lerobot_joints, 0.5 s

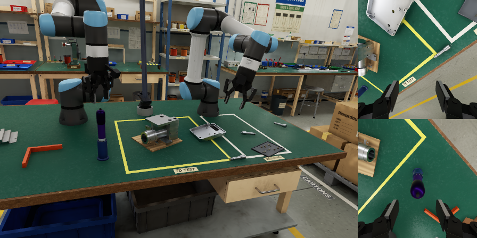R joints 1 -4 105 101 90 -42, 512 -278 273, 0 0 -100, 69 -73 0, 60. L joints -5 6 99 103 75 -51, 588 270 253, 0 -26 -97, 71 68 -19, 60. Camera 1444 -292 544, -88 32 -36, 32 95 7
{"right_j1.pos": 0.9, "right_j2.pos": -4.3, "right_j3.pos": 105.1, "right_j4.pos": 100.8, "right_j5.pos": 89.8, "right_j6.pos": -42.5, "right_grip.pos": 71, "left_j1.pos": -5.0, "left_j2.pos": 5.5, "left_j3.pos": 99.0, "left_j4.pos": 102.8, "left_j5.pos": 75.0, "left_j6.pos": -50.6, "left_grip.pos": 70}

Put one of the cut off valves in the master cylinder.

{"right_j1.pos": 0.6, "right_j2.pos": -4.2, "right_j3.pos": 106.4, "right_j4.pos": 102.2, "right_j5.pos": 89.9, "right_j6.pos": -44.1, "right_grip.pos": 74, "left_j1.pos": -13.7, "left_j2.pos": 15.1, "left_j3.pos": 103.4, "left_j4.pos": 112.2, "left_j5.pos": 65.6, "left_j6.pos": -90.8, "left_grip.pos": 50}
